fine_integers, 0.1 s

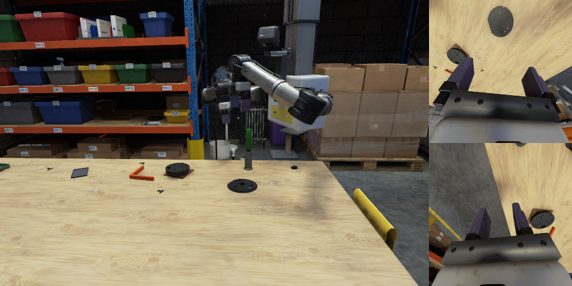R 380 -88 245, -9 5 -99, 50 87 0, 44. L 448 226 377, 0 0 -100, 0 100 0, 94. Base. Camera 937 1258 583, -32 -90 -31, -94 35 -3
37975,-8797,24496,-7810,-29384,-375,4421,44834,22581,37723,16,-31408,21,9400,0,0,0

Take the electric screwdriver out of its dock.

35833,-4159,25090,-7761,-29224,-439,4421,44827,22573,37718,14,-31411,30,9400,3,7,1
